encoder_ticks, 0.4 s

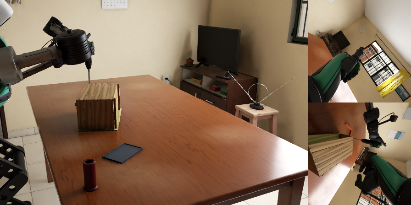R joints 109 6 -82 103 51 -73 -4, 474 173 350, 80 -17 -58, 9 98 -15, 0, tips 18 36 106, 19 58 108, 7 43 74, -10 40 66, -21 39 60. L joints -1 47 20 115 0 -11 139, 568 412 370, 81 -55 21, -53 -83 -15, 0, tips 66 -95 79, 21 -36 81, 6 -28 69, -10 -29 70, -29 -44 75. Torso joints 232. Base. Camera 156 -1243 582, 39 87 -30, 91 -41 0
3287,2117,1114,3220,2627,1219,2004,0,18,36,106,19,58,108,7,43,74,-10,40,66,-21,39,60,2039,2577,2274,3355,2052,1918,3626,0,66,-95,79,21,-36,81,6,-28,69,-10,-29,70,-29,-44,75,232,0,0,2048

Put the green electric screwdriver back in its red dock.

3286,2118,1113,3220,2626,1219,2004,0,18,37,106,19,58,108,7,43,75,-10,40,65,-21,39,60,2052,2556,2270,3363,2033,1893,3617,0,64,-96,80,21,-35,77,5,-30,65,-11,-30,66,-29,-43,75,233,0,0,2048
